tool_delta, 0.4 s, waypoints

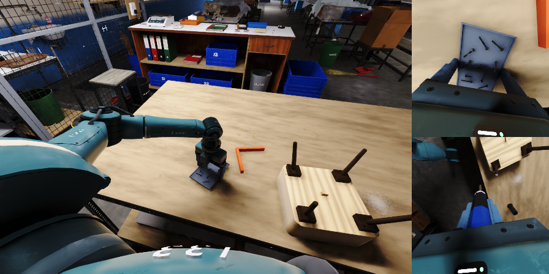R 456 189 77, 0 100 0, 35 0 94, 31. L 17 555 421, -1 100 0, 80 0 -59, 96. Base. Head 30 42. Camera 577, 0 67 74, 100 0 0

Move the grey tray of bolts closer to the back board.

R500499499500500500469 L499503501500500500490 B500500500 E498500
